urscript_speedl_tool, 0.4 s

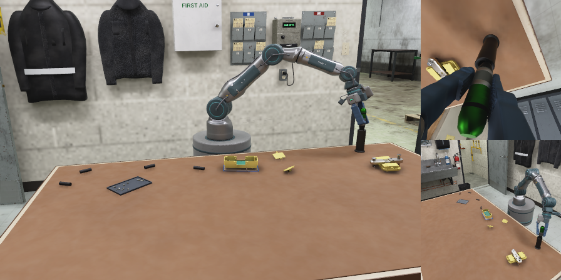R 747 402 1631, 31 91 -28, 67 0 74, 29. Base. Camera 550, -1 28 96, 100 2 0

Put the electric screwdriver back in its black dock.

speedl(in_tool([0.000, -0.005, 0.005, 0.00, 0.00, 0.00]), a=5)
rq_move(255)
set_base([0.000, 0.000, 0.000])
